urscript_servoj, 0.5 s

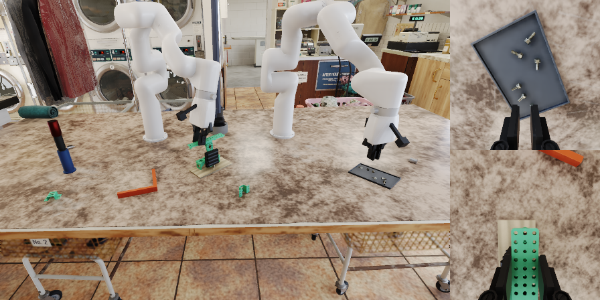R joints 63 0 -17 133 -20 50 -71, 389 -57 138, 17 -20 -97, -76 -64 0, 28. L joints -1 13 -32 129 11 41 -26, 448 584 86, 0 0 -100, 26 -97 0, 12. Camera 1271 55 525, -89 -2 -45, 0 100 -3
servoj([1.0973, 0.0054, -0.2949, 2.3200, -0.3422, 0.8699, -1.2396]) # right
rq_move(175) # right
servoj([-0.0178, 0.2301, -0.5649, 2.2439, 0.1860, 0.7124, -0.4524]) # left
rq_move(221) # left

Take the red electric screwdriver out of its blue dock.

servoj([1.0970, 0.0054, -0.2946, 2.3213, -0.3435, 0.8698, -1.2385]) # right
rq_move(146) # right
